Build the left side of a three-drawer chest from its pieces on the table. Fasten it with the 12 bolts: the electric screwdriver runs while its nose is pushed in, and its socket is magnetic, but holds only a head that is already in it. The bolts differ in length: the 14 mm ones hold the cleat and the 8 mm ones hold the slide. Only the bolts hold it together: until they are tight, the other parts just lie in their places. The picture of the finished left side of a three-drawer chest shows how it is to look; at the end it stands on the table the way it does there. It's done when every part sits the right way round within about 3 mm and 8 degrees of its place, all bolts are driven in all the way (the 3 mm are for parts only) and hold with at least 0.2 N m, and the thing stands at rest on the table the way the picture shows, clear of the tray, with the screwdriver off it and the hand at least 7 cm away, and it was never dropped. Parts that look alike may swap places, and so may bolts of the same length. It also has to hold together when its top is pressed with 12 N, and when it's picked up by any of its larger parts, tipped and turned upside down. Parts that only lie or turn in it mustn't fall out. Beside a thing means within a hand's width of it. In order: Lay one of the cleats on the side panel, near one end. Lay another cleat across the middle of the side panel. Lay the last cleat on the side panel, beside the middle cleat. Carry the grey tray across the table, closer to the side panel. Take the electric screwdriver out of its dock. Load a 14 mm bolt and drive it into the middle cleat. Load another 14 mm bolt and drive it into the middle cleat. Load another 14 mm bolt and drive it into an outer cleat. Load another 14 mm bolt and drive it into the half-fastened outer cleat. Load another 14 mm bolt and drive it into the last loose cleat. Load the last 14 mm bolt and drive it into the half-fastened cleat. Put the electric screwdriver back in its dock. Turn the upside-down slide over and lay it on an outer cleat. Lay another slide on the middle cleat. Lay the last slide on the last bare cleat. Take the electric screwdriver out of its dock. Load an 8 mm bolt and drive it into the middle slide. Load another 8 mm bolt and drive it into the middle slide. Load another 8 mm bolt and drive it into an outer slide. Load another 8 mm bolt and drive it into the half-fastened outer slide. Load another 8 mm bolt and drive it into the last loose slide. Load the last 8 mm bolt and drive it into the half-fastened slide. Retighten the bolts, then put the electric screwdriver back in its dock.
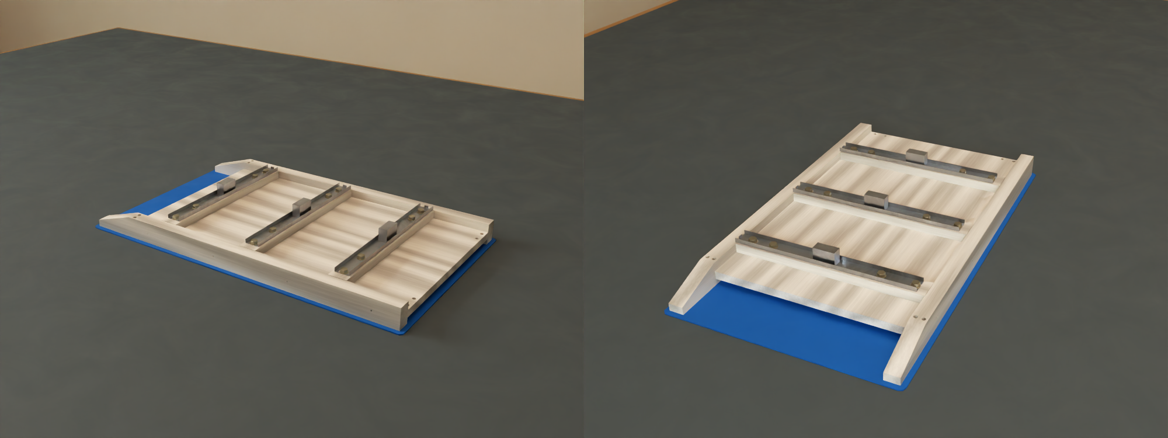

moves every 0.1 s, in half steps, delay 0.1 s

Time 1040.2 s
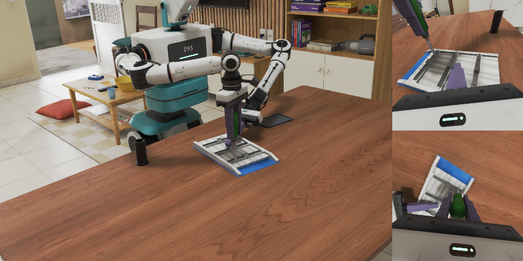C524 R526658589499600499442498419034e450600598 L519680621448547428419502559000e589616726

hold
R498508499
R498504499
hold
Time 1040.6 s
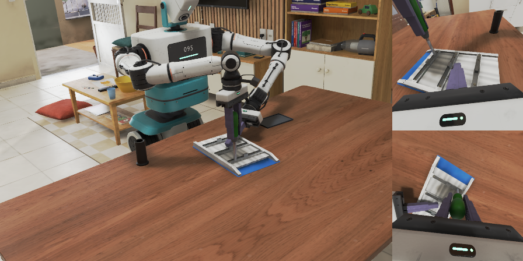C524 R526657589499600499442498419034e450600598 L519680621448547428419502559000e589616726

hold
R498508499
hold
hold
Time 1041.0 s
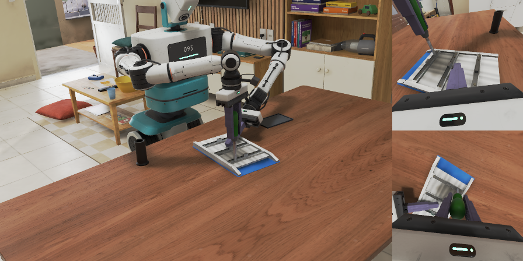C524 R526657589499600499442498419034e450600598 L519680621448547428419502559000e589616726

hold
hold
hold
R498502499
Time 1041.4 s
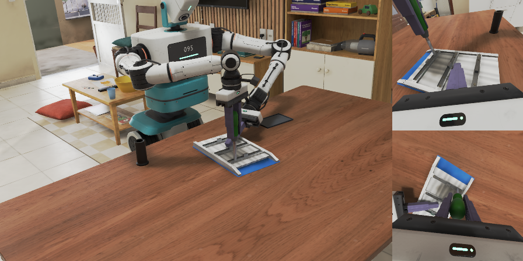C524 R526657589499600499442498419034e450600598 L519680621448547428419502559000e589616726

R498498499
R497492497
R495486496
R485486490
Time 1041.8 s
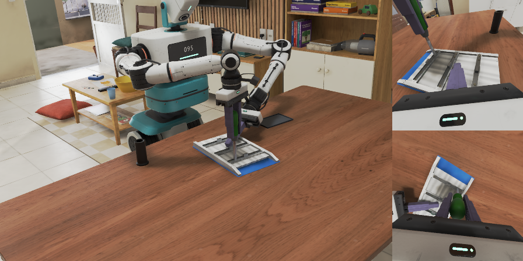C524 R526657589499600499442499419034e450600598 L519680621448547428419502559000e589616727

R477496487
R482506488
R494512495
R500510500
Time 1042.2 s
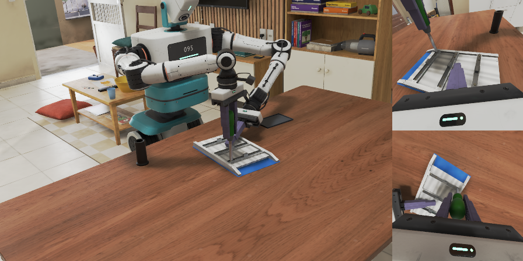C524 R522656587499600499442498419034e447600597 L519680621448547428419502559000e589616727

R500508500
R501510498 L502510501
R503510497
R503510500
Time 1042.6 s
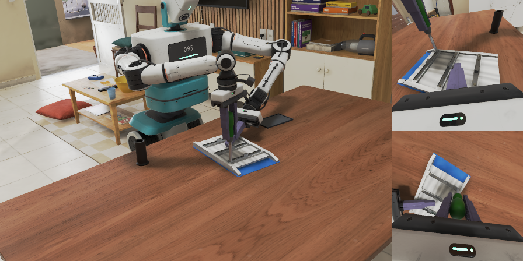C524 R522656587499600499442498419034e447600597 L519680621448547428419502559000e589617727

hold
R500508503
R500508503
R499508502 L500508503
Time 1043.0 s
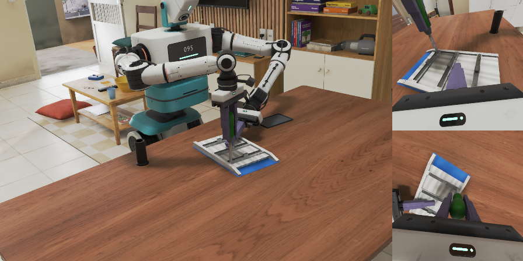C524 R522657587498600499442498419034e447600597 L519680621448547428419502559000e589617727

R497506500
hold
R497508497
R498508496
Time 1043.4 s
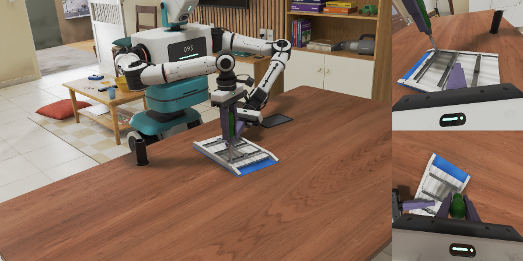C524 R522657587499600498442498419034e446600597 L519680621448547428419502559000e589616727

R499506494
R501506496
R501508498
hold
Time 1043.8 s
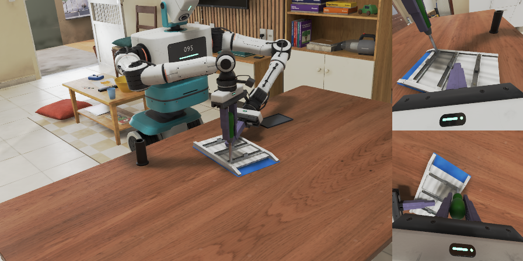C524 R522657587499600499442499419034e446600597 L519680621448547428419502559000e589616727

R500508500
R500512500
R498518499
hold
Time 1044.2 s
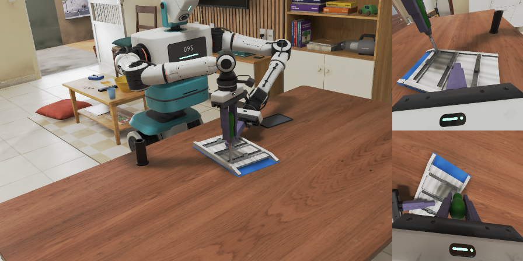C524 R522657587499600499442498419034e447600597 L519680621448547428419502559000e589616727

hold
hold
hold
R500508500
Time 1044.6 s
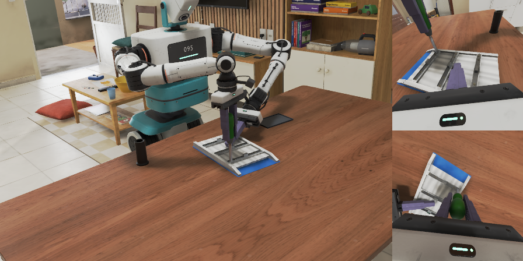C524 R522658587499600499442498419034e446601597 L519680621448547428419502559000e589616727

R500504500
R498504499
L502510501
hold
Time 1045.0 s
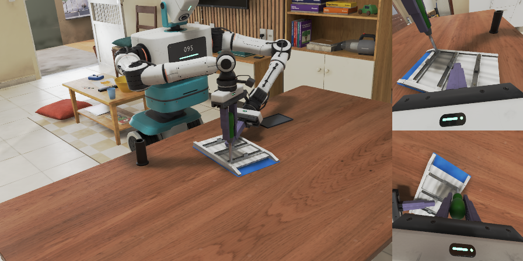C524 R522657587499600499442498419034e446600597 L519680621448547428419502559000e589616727

L502508501
hold
hold
L502510501
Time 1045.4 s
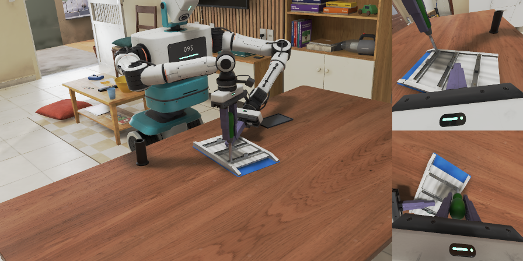C524 R522657587499600499442498419034e446600597 L519680621448547428419502559000e589617727

hold
R500504500
R500498500
R500490500
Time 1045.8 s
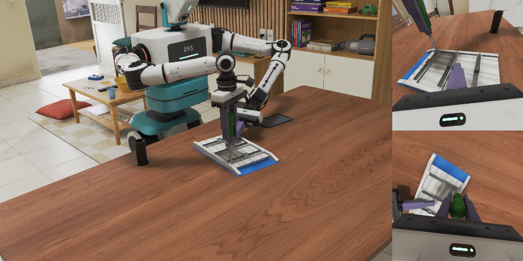C524 R522657587499600499442498419034e446600597 L519680621448547428419502559000e589617727

R500480500
R512472507 L500508503
R535478524
R556490536
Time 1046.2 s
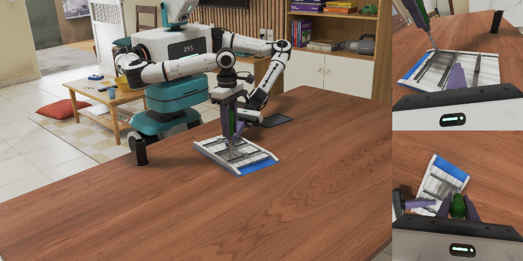C524 R523654588499600499442498419034e448599597 L519680621448547428419502559000e589617727

R574496543
R575500541
R566502536
R550506528
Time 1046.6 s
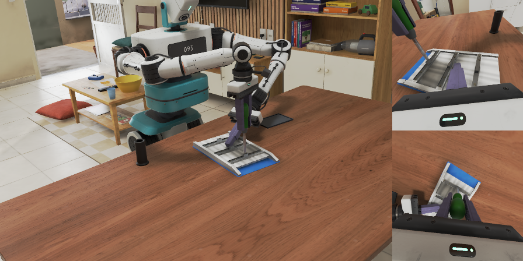C524 R537652596498600499442498419034e462597604 L519680621448547428419502559000e589616727

R530512517
R515518507
R506518502
R503514500
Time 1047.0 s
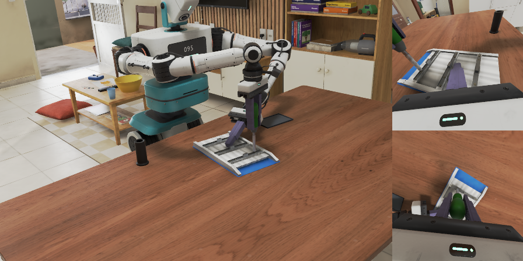C524 R545655600499600499442498419034e469598608 L519680621448547428419502559000e589616727

R500508500
R501510498
hold
R501508498
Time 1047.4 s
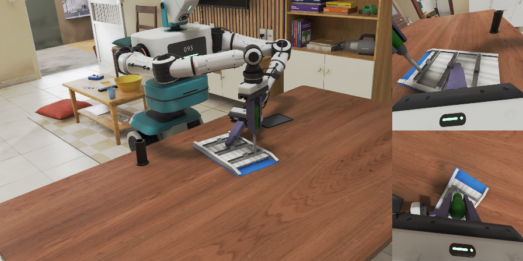C524 R545656601499600499442498419034e469599608 L519680621448547428419502559000e589617727

R503508500
R502508501
hold
R497508500
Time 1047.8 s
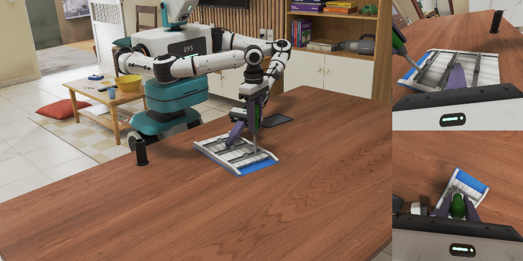C524 R545657601498600499442498419034e470599609 L519680621448547428419502559000e589617727

R497506500
R496504499
hold
R497506497
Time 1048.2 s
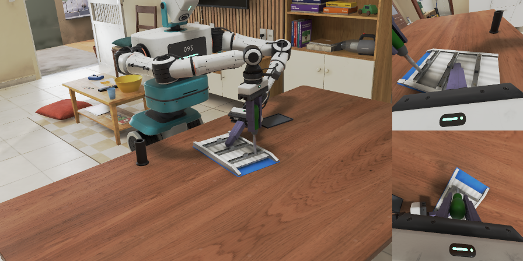C524 R545657601499600498442498419034e469599608 L519680621448547428419502559000e589617727

R498508496
hold
R501508496
hold
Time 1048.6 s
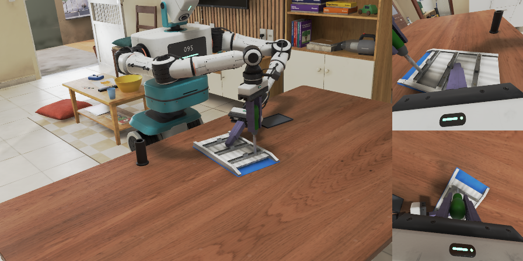C524 R545657601499600499442499419034e469599608 L519680621448547428419502559000e589617727

R498508499
R497510500
R498516499
R498518499
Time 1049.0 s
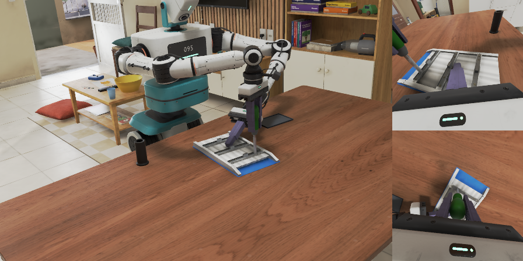C524 R545657601499600499442498418034e469599608 L519680621448547428419502559000e589617727

hold
hold
hold
R498510499
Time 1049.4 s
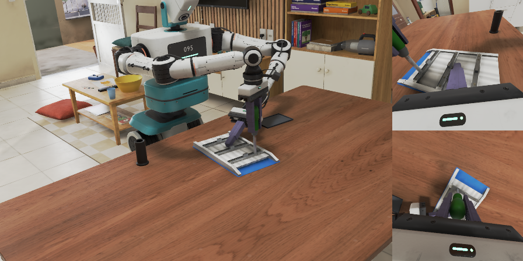C524 R545658601499600498442498419034e469599608 L519680621448547428419502559000e589617727

R500506500 L502510501
R500502500
hold
L502508501
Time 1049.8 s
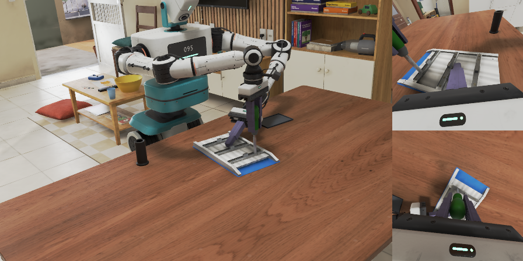C524 R545657601499600499442498419034e469599608 L519680621448547428419502559000e589617727

hold
hold
hold
hold
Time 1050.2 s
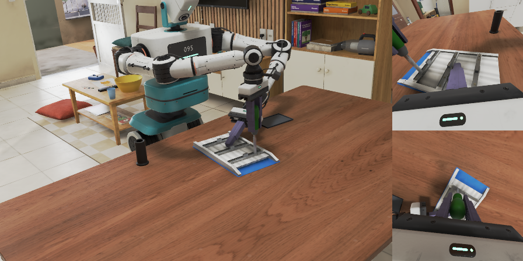C524 R545657601499600498442498419034e469599608 L519680621448547428419502559000e589617727

hold
hold
R500502500
R500496500
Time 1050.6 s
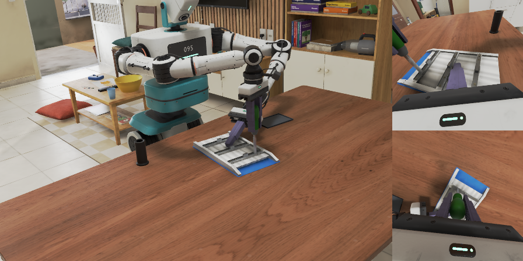C524 R545657601499600498442498419034e469599608 L519680621448547428419502559000e589617727

R503492503
R507484504
R521482512
R532492518
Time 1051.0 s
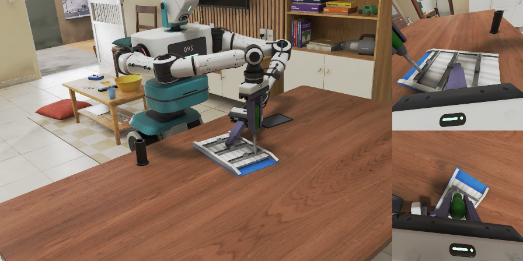C524 R546656601498600498442498419034e470598609 L519680621448547428419502559000e589617727

R524508515
R511514506
R502512501
R502508501
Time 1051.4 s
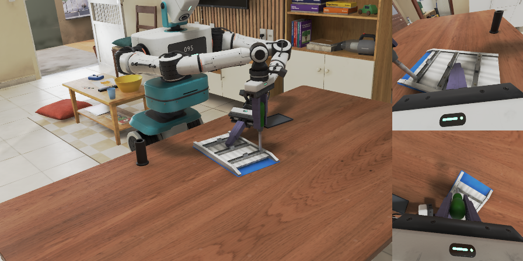C524 R551656604499600499442498419034e475598613 L520680621448547428419502559000e589617727

R501510498
R503508497
R503508500
hold
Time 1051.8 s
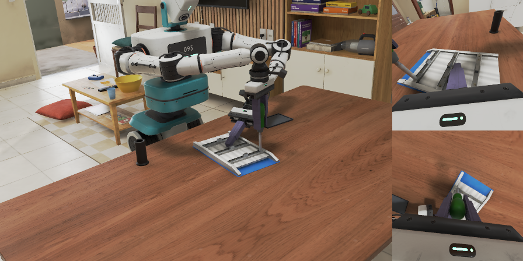C524 R551657604499600499442498419034e475598613 L519680621448547428419502559000e589617727

R500508503
R500508503
R497508503
R496508502
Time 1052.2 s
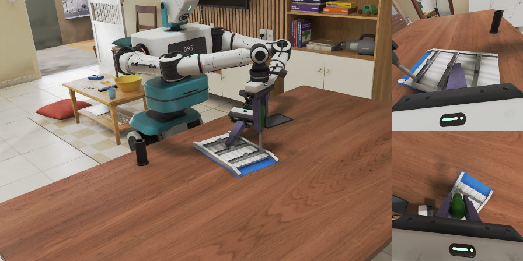C524 R551657604499600498442498419034e475598613 L519680621448547428419502559000e589617727

R496508499
hold
R498506496
hold
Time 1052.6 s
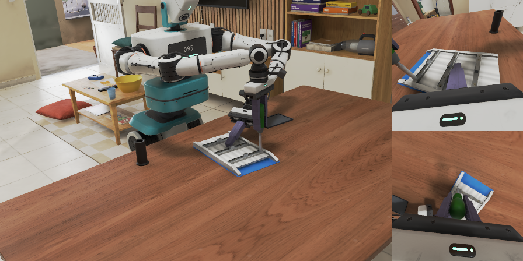C524 R551657604500600498442498419034e474599612 L519680621448547428419502559000e589617727

R500506497
R501508498
hold
hold
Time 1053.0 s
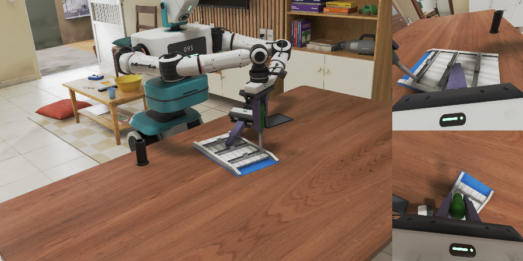C524 R551657604499600499442499419034e475599613 L519680621448547428419502559000e589617727

R500512500
R500516500
R498516499
hold
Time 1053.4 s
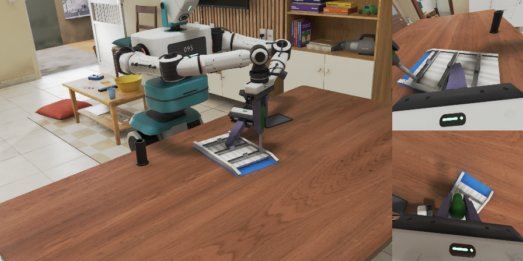C524 R551658604499600498443498418034e475599613 L519680621448547428419502559000e589617727

hold
hold
R500508500
R500502500
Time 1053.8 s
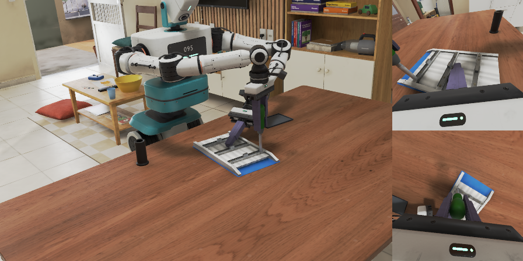C524 R551658604499600499442498419034e475599612 L519680621448547428419502559000e589617727

hold
hold
L502506501
hold
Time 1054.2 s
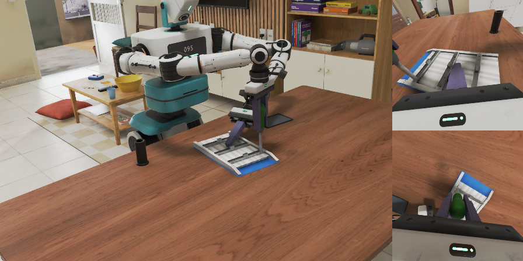C524 R551657604499600498442498419034e475599613 L519680621448547428419502559000e589617727

hold
hold
hold
R498506499
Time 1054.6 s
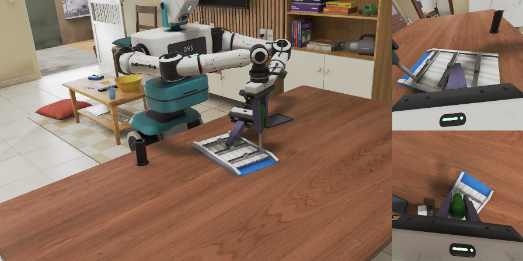C524 R551657604499600499442498419034e475599613 L520680621448547428419502559000e589616727

R498502499
R500496500
R500488500
R499478502
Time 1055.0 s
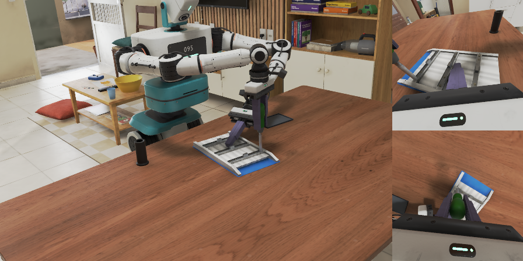C524 R551657604499600499442498419034e475598613 L520680621448547428419502559000e589616727

R485472511
R471480525
R457490540
R444498552 L499508502
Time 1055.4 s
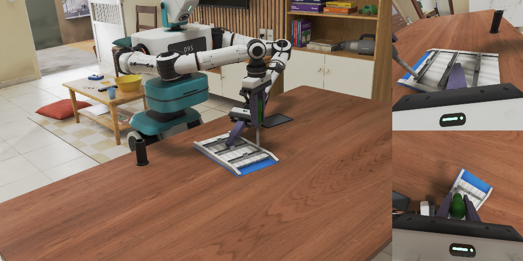C524 R548653607499600498442498419034e472597610 L520680621448547428419502559000e589616727

R444502552
R452502543
R467508527
R483516514
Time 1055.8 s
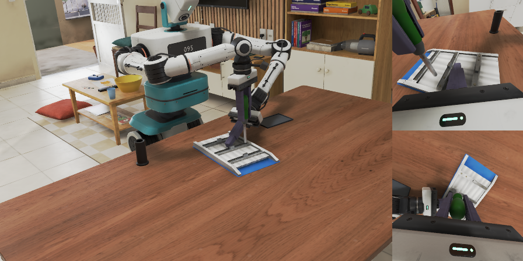C524 R536652617500600498442498419034e462598604 L519680621448547428420502559000e589616727

R493520505
R497518500
R500512500
R500508500
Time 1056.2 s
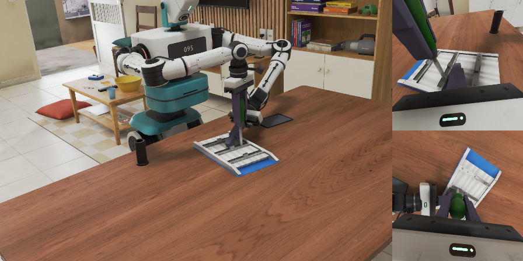C524 R534656619499600499442498419034e460600603 L519680621448547428419502559000e589616727

R501510498
R503510497
hold
R503508500 L502508501
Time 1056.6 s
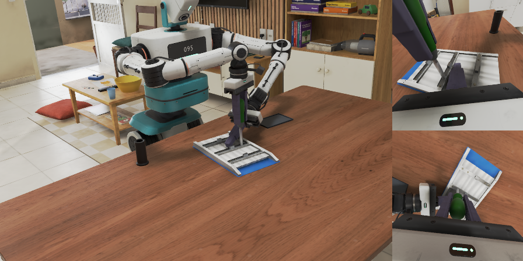C524 R534657619499600499442498419034e460600603 L519680621448547428419502559000e589616727

R502506501
R500506503
R499508502
R497508500
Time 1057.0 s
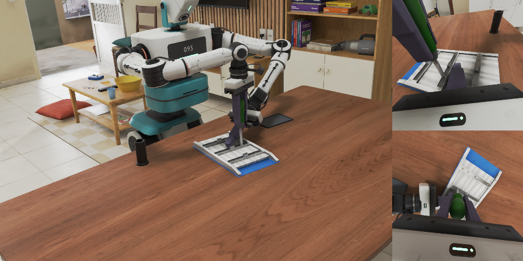C524 R534657619499600498442498419034e460600603 L519680621448547428420502559000e589617727

hold
R497508497
R498508496 L502510501
hold
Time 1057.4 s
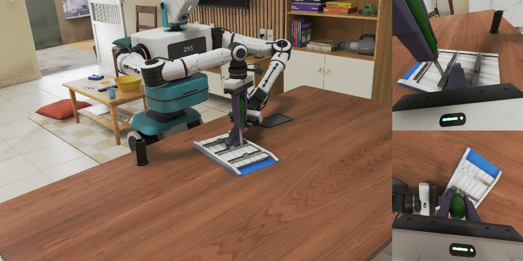C524 R534657619500600498442498419034e460600602 L519680621448547428419502559000e589617727

R501506496
R503506497
R501508498
R500510500
